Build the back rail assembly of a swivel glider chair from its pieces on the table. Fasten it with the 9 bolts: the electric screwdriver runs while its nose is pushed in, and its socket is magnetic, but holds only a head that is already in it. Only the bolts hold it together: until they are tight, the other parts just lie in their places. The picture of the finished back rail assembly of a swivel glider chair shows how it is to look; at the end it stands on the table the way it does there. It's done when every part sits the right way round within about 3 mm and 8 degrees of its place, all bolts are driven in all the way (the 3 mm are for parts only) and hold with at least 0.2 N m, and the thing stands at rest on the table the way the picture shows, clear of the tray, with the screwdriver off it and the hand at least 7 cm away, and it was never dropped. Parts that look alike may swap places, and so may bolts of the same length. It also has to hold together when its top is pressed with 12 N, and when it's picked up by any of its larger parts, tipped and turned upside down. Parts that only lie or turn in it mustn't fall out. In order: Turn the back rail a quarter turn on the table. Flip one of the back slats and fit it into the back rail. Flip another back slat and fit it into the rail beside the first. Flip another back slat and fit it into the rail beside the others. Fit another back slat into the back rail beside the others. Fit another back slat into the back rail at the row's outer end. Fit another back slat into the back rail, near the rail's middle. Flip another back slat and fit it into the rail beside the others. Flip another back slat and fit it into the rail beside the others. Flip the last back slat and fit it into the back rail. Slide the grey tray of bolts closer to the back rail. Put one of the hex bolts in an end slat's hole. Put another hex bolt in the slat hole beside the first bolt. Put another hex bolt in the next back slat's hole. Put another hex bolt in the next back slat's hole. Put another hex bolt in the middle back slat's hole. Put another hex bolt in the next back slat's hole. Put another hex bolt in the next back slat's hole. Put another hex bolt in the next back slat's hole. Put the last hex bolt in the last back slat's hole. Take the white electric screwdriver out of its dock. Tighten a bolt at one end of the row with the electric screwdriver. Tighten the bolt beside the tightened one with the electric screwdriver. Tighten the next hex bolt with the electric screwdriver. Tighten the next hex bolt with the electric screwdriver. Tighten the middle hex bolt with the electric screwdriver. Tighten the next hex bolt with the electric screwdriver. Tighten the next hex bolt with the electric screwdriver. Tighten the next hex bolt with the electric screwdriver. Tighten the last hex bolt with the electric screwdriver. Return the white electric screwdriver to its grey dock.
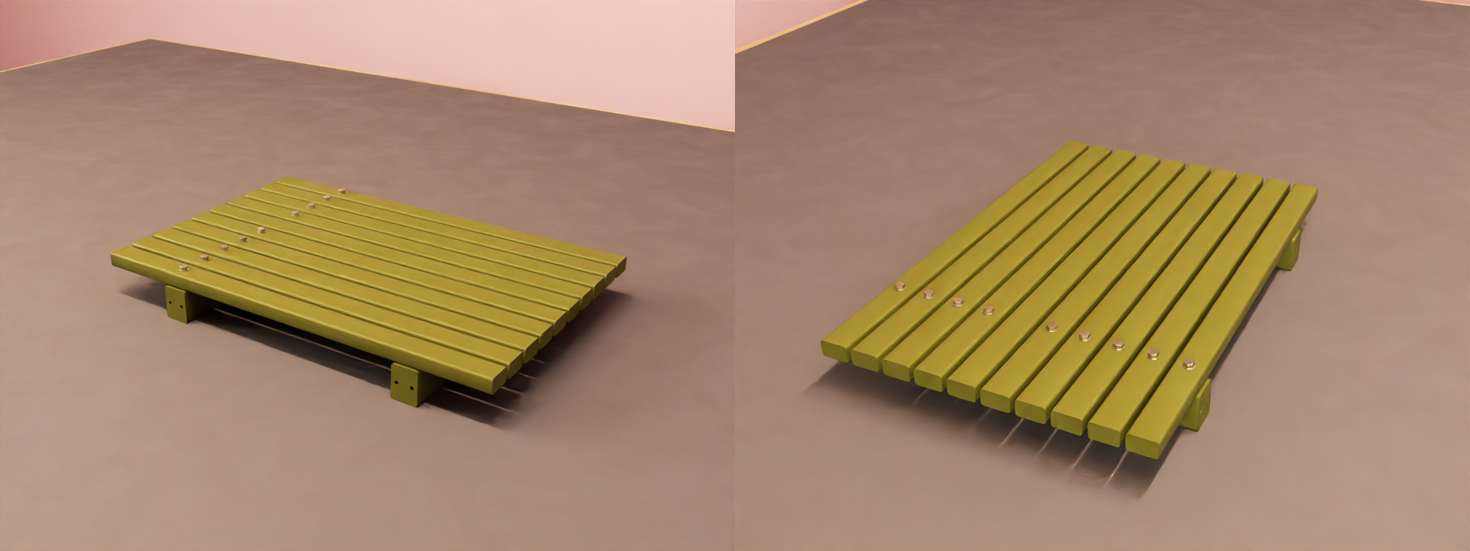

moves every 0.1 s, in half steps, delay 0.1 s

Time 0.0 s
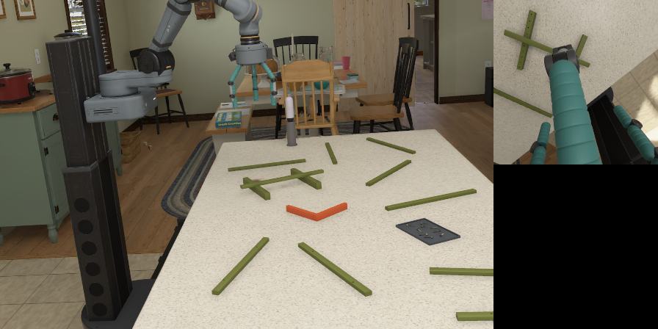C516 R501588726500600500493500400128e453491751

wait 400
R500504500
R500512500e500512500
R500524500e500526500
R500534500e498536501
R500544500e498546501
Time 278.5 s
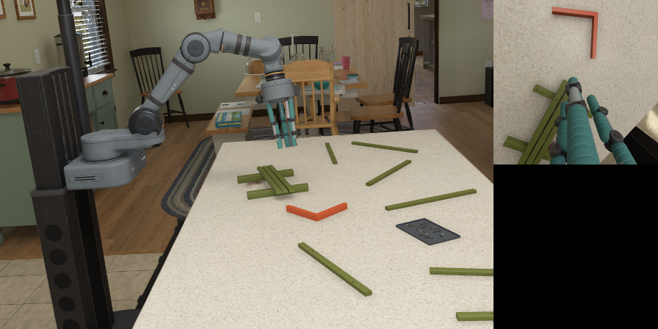C516 R524616698510596474491475404036e459536714

R501504487500512496500
R501506471499522494500
R501508456500532489500
R500510444500540485500
R497508436501546482500
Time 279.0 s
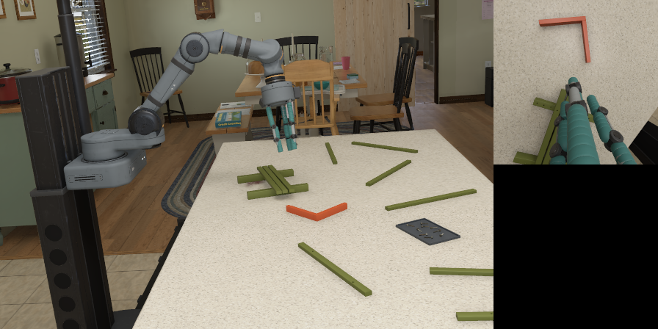C516 R524618689511595471466477409036e458536710

R499510435501550482500
R502512434501550482500
R502514434500550480500
R501514432500550480500
R500512433500550478500
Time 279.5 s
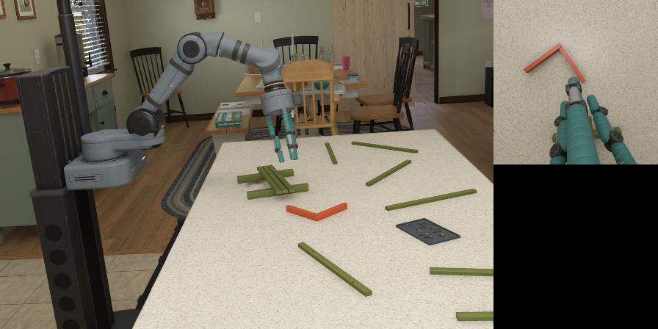C516 R524621671513593467425488436036e458536703

R499512431500550478500
R500514433501548478500
R501514432501548478500
R501516432501548476500
R501518432501548476500
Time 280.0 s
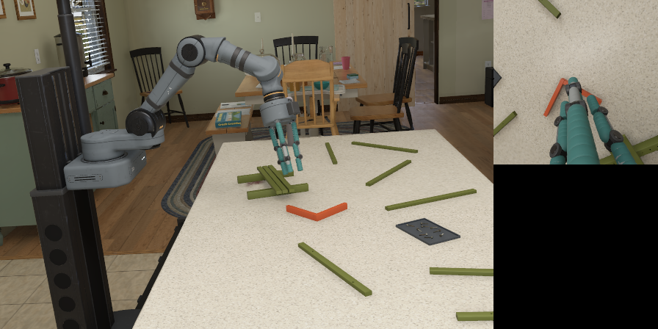C516 R525625652516591461403507477036e459538696

R500520433502546475500
R500520433502546475500
R498522434502548475500
R500524433503548472500
R500524433503546472500
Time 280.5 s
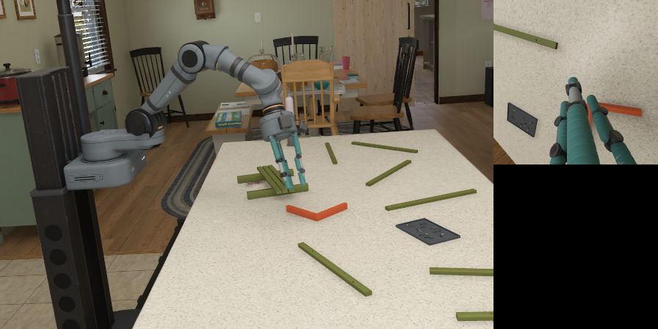C516 R524631634518588456407530522036e461543688

R500522433503546472500
R500524435503546472500
R502524434503544471500
R503524431503544471500
R501524430503544471500
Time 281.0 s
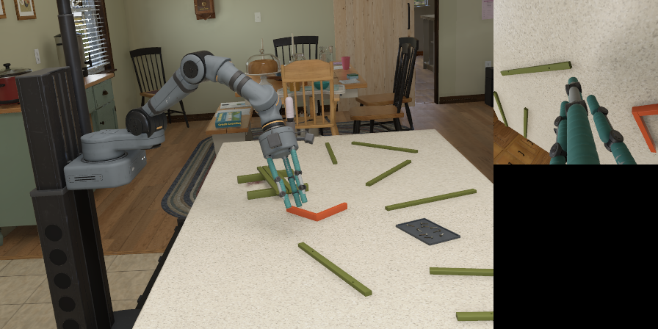C516 R525638615521585451436549559036e463551679

R501522436503540472500
R502518449503534477500
R502512464501526482500
R501510478501516487500
R500504489499508494500
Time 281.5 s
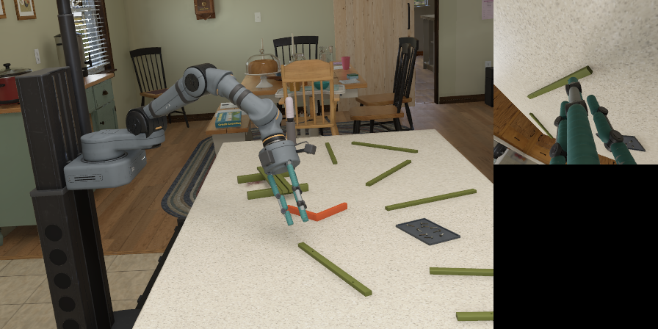C516 R525643603523582448466557575036e464558673

hold
R500500500500500500500
hold
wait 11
R502500499500500500493
R501504497
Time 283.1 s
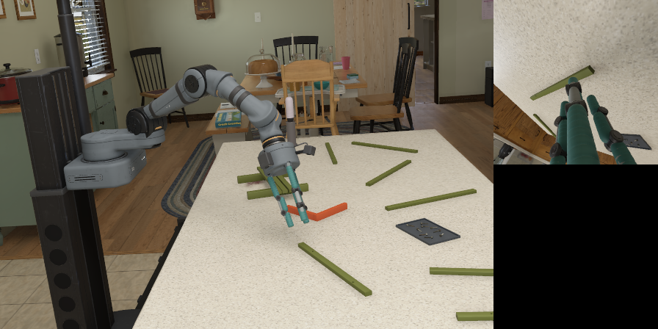C516 R525643602522582447467557575036e464558673

R500512496
R504522494
R507532491
R507540491
R504540490
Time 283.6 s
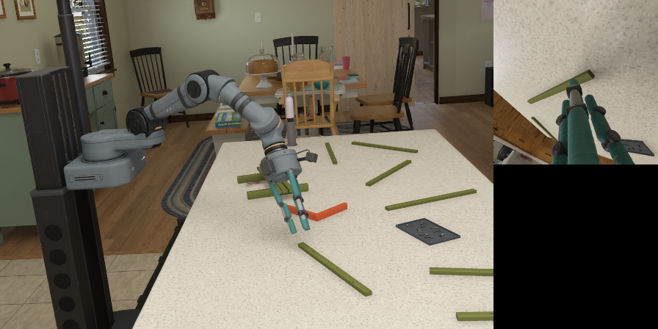C516 R526650600522582448467557575029e466564671

R503532492
R503526497
R504518498
R502510499
R500504500
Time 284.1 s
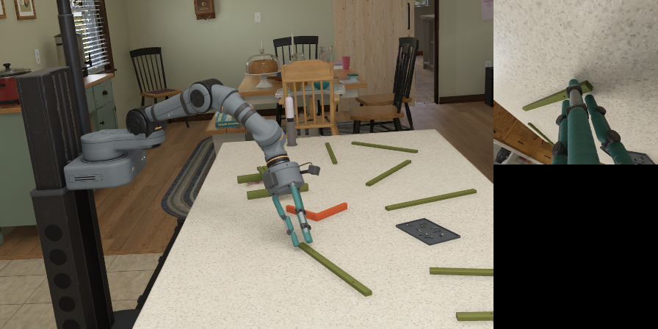C516 R527656599522582447467557575029e468569669

hold
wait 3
R500502500
R501506502
R501510502
R500510500
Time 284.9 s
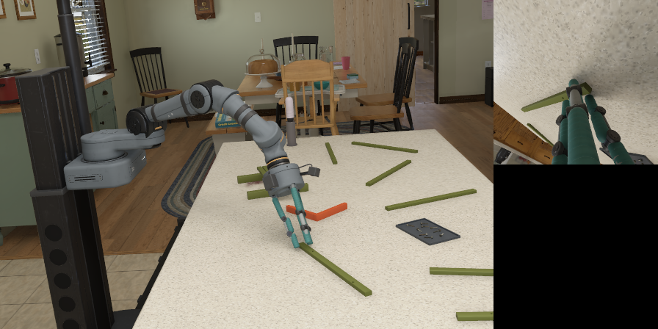C516 R527657599523582447467557575029e468570670

R500500500
R499500498
hold
hold
hold
hold
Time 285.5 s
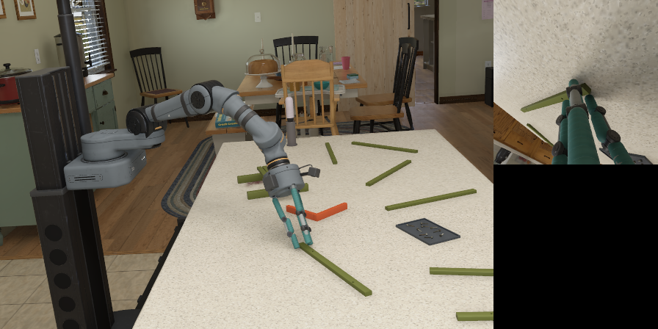C516 R527657599523582447467557575029e468570669

R500500500500500500496
R498502501
R498504501500500500473
hold
R500504500
hold
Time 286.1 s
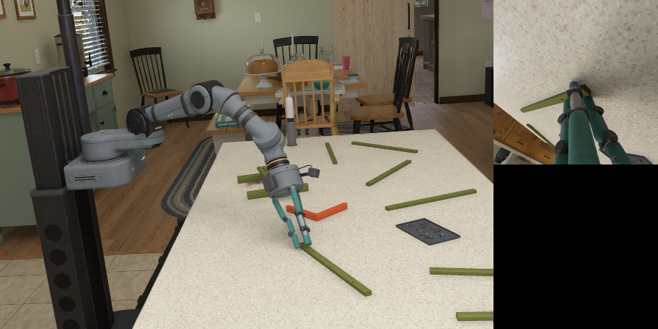C516 R526658599523582447467557575022e468570670

hold
hold
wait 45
R499496503
R498484505497500499500
R495458509497500497500
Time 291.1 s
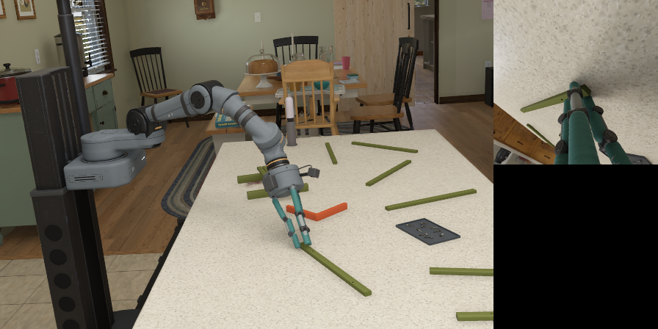C516 R526657600523582447467557575021e467568670

R495432515495500498500
R493416518493500499500
R493406518493500499500
R492400521492500497500
R492400521490500498500
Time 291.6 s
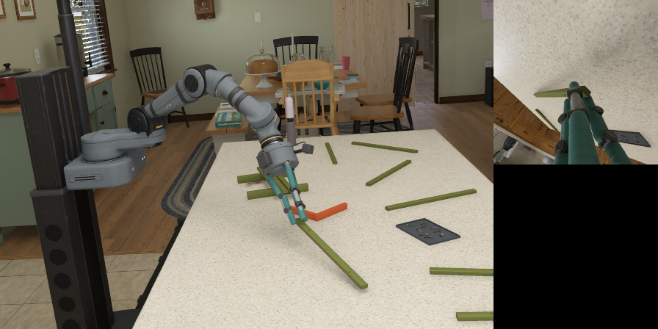C516 R525636604525578443469562572021e461553680

R491408519488496503500
R491420519486490508500
R492436517480482515500
R491452515475476524500
R491464515471474530500
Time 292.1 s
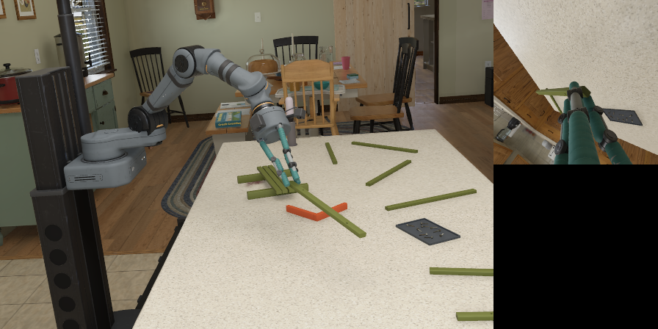C516 R522615609527571435457569558021e456543690

R494468516471472534500
R492470517470472537500
R489472515470472537500
R489476515471474539500
R491474515472476540500
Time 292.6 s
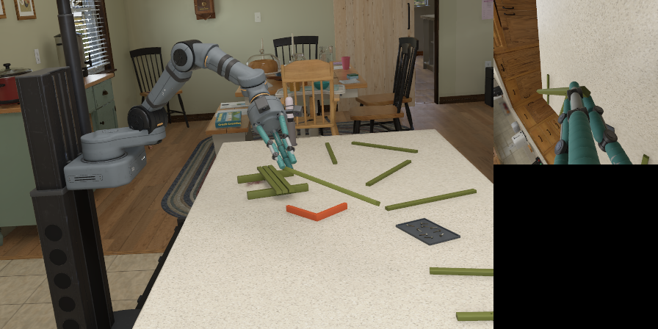C516 R519607613525561424423560523021e454540699

R494474516472478540500
R491476515472478542500
R491476515473480544500
R491476515473482544500
R491478515473482544500
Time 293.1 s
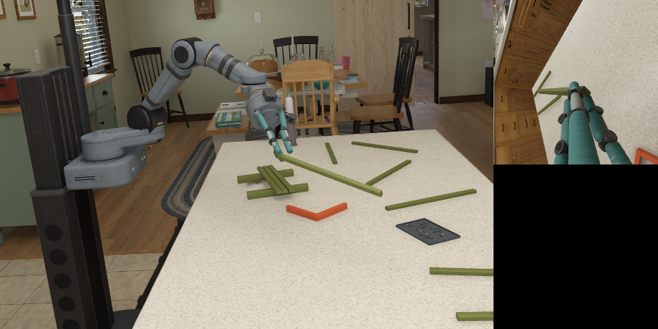C516 R517600617519549415404526493021e454540705

R488482514474484546500
R488488512476486545500
R490496513477488547500
R489500511477488549500
R488504512479490548500
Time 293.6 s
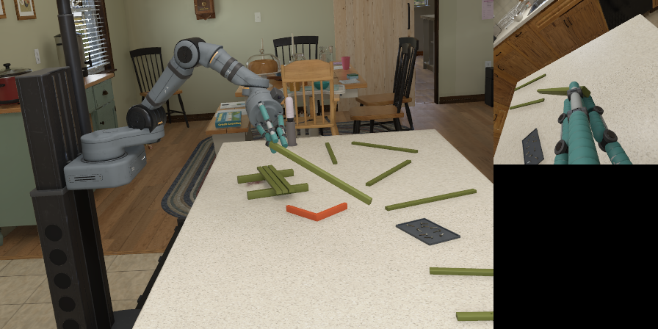C516 R514596621514536408405478477021e457541710

R488506512482490549500
R488506512485492552500
R487504510490492552500
R487502510494492553500
R485502511496492552500
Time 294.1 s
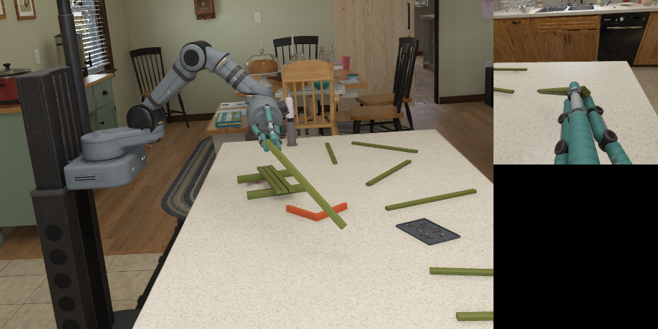C516 R511598624507528404430433475021e460543711

R485502511497492554500
R485502511497494555500
R485502511497494554500
R487506516500492550500
R490510522500492546500
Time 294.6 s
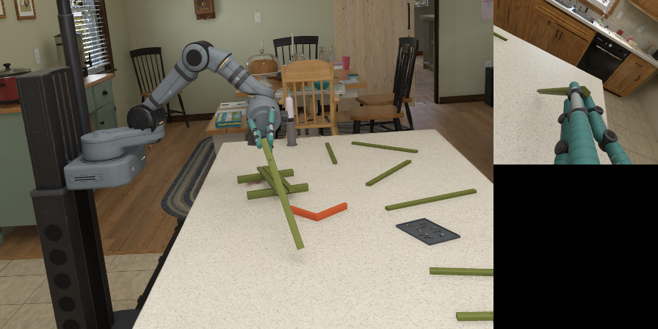C516 R506598627499527404473407474021e461543713

R491520534502496536500
R495532550502498525500
R502544566505498513500
R503556579510498504500
R504564581522500500500
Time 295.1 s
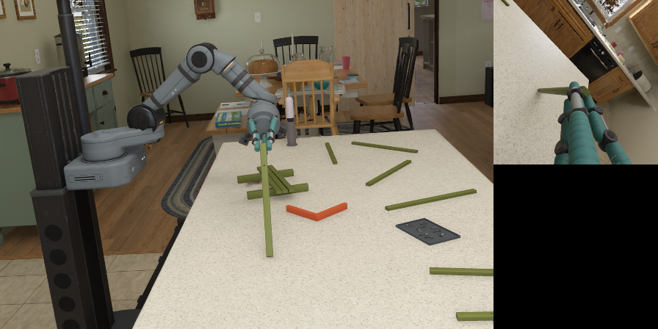C516 R505607641496530405498405470021e464546720

R504568576532500499500
R505570572540500498500
R502574571549500499500
R502576566556500498500
R502572560559500496500
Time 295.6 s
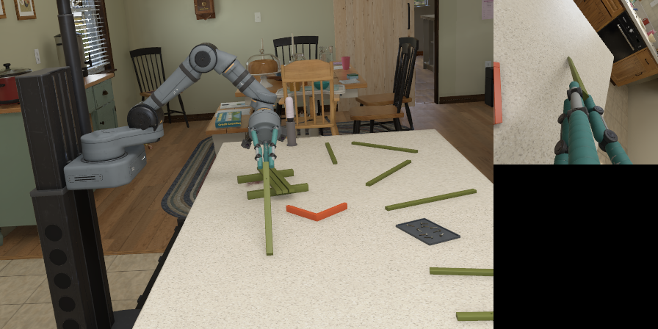C516 R506626661496559419498419441022e463544725

R502570551562500498500
R501566543562500498500
R501562532562500498500
R500558526561500496500
R502556519557500495500
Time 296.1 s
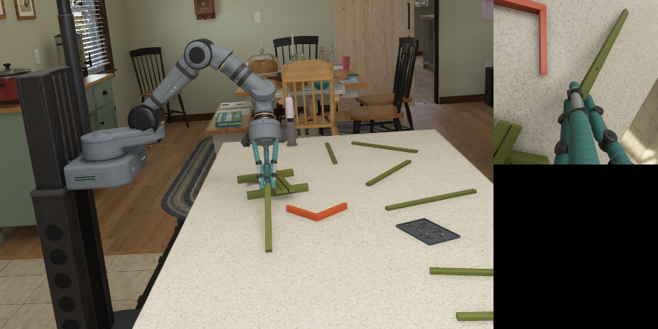C516 R506644674497592460497460408022e462542711

R500552515553502497500
R500544511542500497500
R501536508532500497500
R500526504518500497500
R500520500510500498500
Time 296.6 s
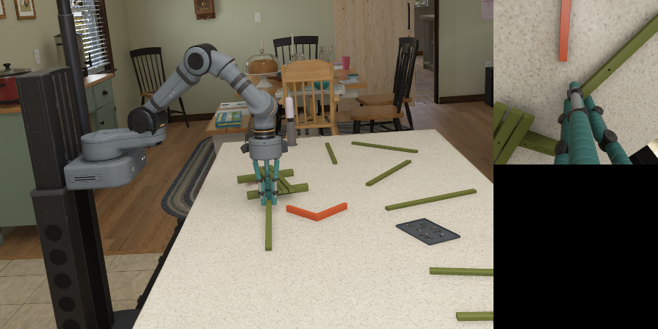C516 R506656677499600497496497400021e464546696

R500512500
R500506500
hold
hold
hold
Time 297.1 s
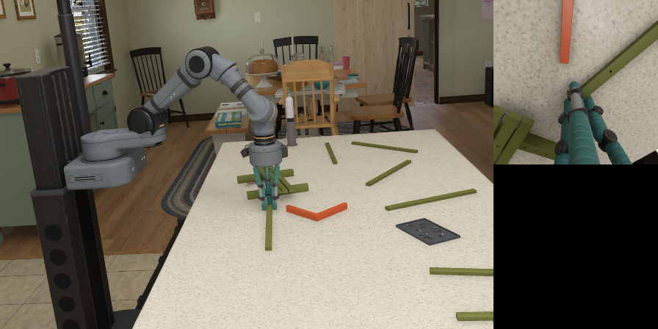C516 R506659678500600500496500400021e465547695

hold
hold
R499500498500500500514
R500500500500500500513
hold
R500500500
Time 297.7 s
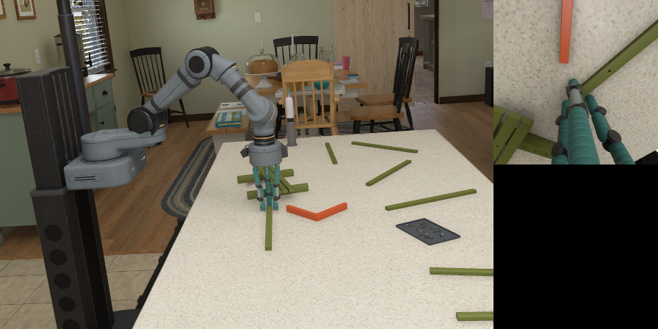C516 R506659678500600500496500400034e465547695

hold
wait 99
R500498500500500500512
R500488500
R499478498500502500500
R499468494500508500500
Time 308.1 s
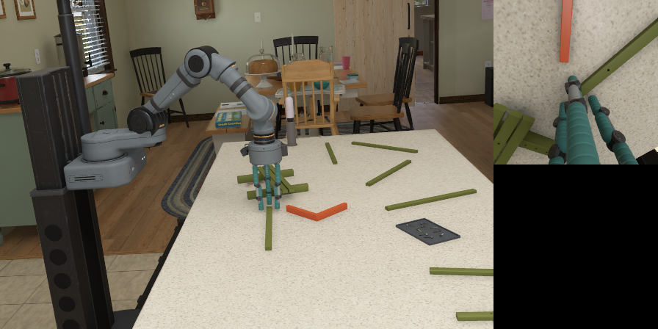C516 R506656677500600500495500400046e464546695

R499464487500518500500
R497468482500528500500
R496476476500538500500
R496486471501546502500
R497492467501550502500
